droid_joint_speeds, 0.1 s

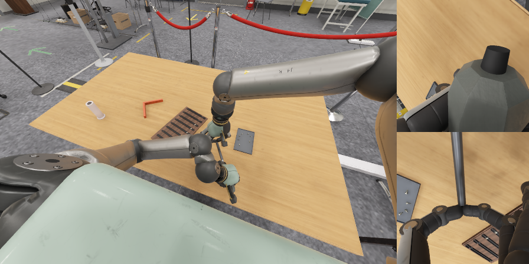R joints 108 -2 -115 97 -64 16 66, 449 58 103, -3 -2 -100, -53 85 0, 0, tips 0 -8 129, 23 86 141, 0 6 131, -23 86 141. L joints 32 23 -63 131 -80 -59 102, 334 -71 47, 31 -51 -81, -41 70 -59, 0, tips 0 -4 137, 23 33 50, 0 16 76, -23 33 49. Torso joints 681. Base. Head 20 55. Camera 123 25 637, 54 20 -82, 35 -94 0

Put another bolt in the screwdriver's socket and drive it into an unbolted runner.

[-0.01, -0.04, -0.02, -0.12, 0.00, 0.04, -0.07, 1.00, 0.000, 0.000, 0.000, 0.000, 0.000, 0.000, 0.000, 0.000, 0.000, 0.000, 0.000, 0.000, 0.00, 0.00, 0.00, -0.01, 0.01, 0.00, -0.01, 1.00, 0.000, 0.000, 0.000, 0.000, 0.000, 0.000, 0.000, 0.010, -0.020, 0.000, 0.000, 0.000, 0.001, 0.000, 0.000, 0.00, 0.00, 0.00]
